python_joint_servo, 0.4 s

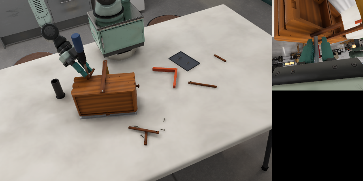R joints 101 54 53 127 21 19 -115, 332 -255 188, 61 41 -68, -56 83 0, 22. Camera 1240 -337 920, -67 22 -70, 39 92 -8
arm.servo_j([1.760, 0.943, 0.920, 2.225, 0.359, 0.332, -2.012])
arm.gripper.move(0.022)

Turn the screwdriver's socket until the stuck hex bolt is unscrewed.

arm.servo_j([1.749, 0.944, 0.913, 2.204, 0.356, 0.347, -2.006])
